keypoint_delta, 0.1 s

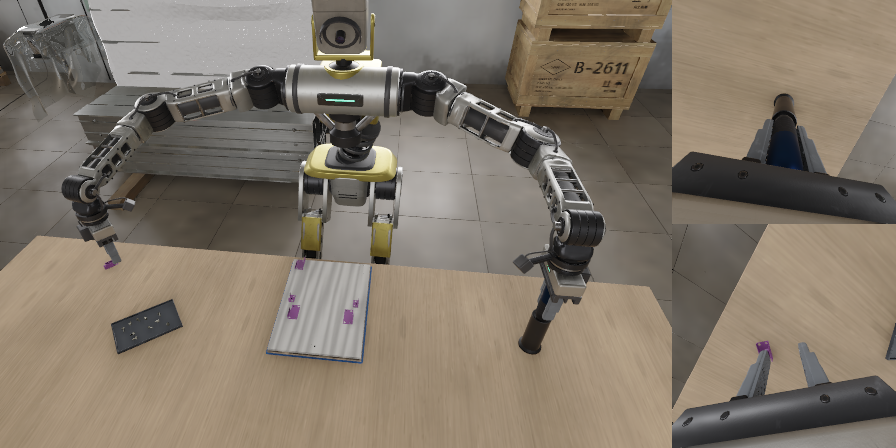R -617 769 835, 0 100 0, 64 0 -76, 40. L 408 697 571, 0 100 0, 13 0 99, 31. Base. Camera 1590, -2 63 77, 100 3 0

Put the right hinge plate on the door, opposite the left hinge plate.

R472511510501500500499500498 L500501500496500470504500530 B500500500
